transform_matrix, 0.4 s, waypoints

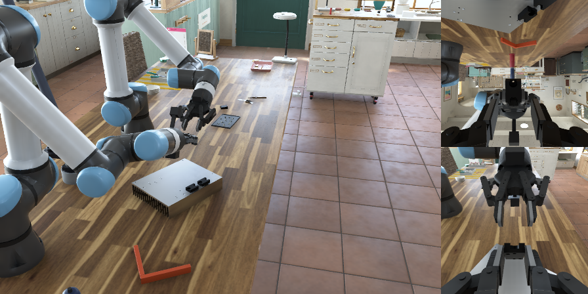R 431 -28 226, 0 94 -35, 100 0 0, 24. L 433 63 231, 0 -94 -34, 100 0 1, 40. Camera 802 -1122 781, -20 87 -46, 97 22 0
right matrix: -0.001 1.000 0.003 0.431 0.354 -0.003 0.935 -0.028 0.935 0.002 -0.354 0.226; gripper: 0.024
left matrix: 0.006 1.000 0.002 0.433 0.338 0.000 -0.941 0.063 -0.941 0.007 -0.338 0.231; gripper: 0.040

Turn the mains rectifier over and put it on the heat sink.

right matrix: -0.001 1.000 0.001 0.431 0.354 -0.001 0.935 -0.028 0.935 0.001 -0.354 0.226; gripper: 0.014
left matrix: -0.013 1.000 0.001 0.429 0.341 0.005 -0.940 0.024 -0.940 -0.012 -0.341 0.209
